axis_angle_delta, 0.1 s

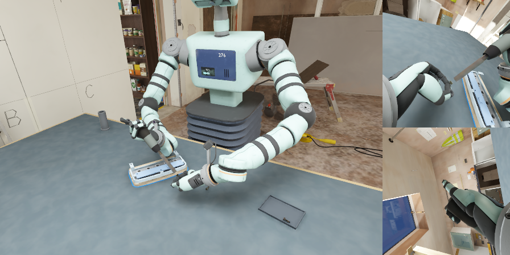R 568 -28 269, 20 34 92, 92 -38 -7, 0, tips 61 77 65, 17 31 73, 4 23 62. L 556 93 79, -46 -78 -43, -88 35 31, 0, tips 15 -34 90, 16 -45 91, 5 -38 53. Base. Camera 1032 457 549, -75 -49 -44, -52 85 -4

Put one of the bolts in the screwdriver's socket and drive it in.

right position: 0.0 0.0 0.1; rotation: 0.91 0.41 0.04 0.1; thumb: -0.7 0.3 0.1; index: 0.0 -0.1 -1.1; middle: 0.0 0.2 -1.0
left position: -0.1 -0.3 0.4; rotation: 0.03 0.60 -0.80 1.3; thumb: 0.1 -0.4 -0.1; index: 0.1 0.6 -0.4; middle: 0.0 0.1 0.0
base: 0.0 0.0 0.0
